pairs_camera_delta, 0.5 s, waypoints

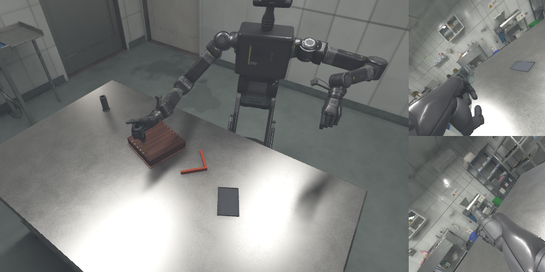R -280 1 1198, 10 69 -71, -99 7 -8, 0, tips 65 96 80, 22 46 72, 5 45 72, -12 43 71, -29 46 73. L 505 -33 1193, -14 89 44, 41 -35 84, 5, tips 17 -32 107, 18 -62 108, 6 -43 74, -10 -40 66, -21 -39 59. Base. Camera 1059, 1 -73 -68

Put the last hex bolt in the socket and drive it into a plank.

R: position x=+1 y=+4 z=+4 rotation rx=+0.3 ry=+0.0 rz=+0.0 thumb thumb_x=-1 thumb_y=+0 thumb_z=+1 index index_x=+1 index_y=+1 index_z=-2 middle middle_x=+0 middle_y=+0 middle_z=-3 ring ring_x=+0 ring_y=+0 ring_z=-3 little little_x=+0 little_y=+0 little_z=-1 | L: position x=+0 y=+0 z=+0 grip=-1 thumb thumb_x=+0 thumb_y=+0 thumb_z=+0 index index_x=+0 index_y=+0 index_z=+0 middle middle_x=+0 middle_y=+0 middle_z=+0 ring ring_x=+0 ring_y=+0 ring_z=+0 little little_x=+0 little_y=+0 little_z=+0 | base forward=+0 left=+0 turn_left=+0.0
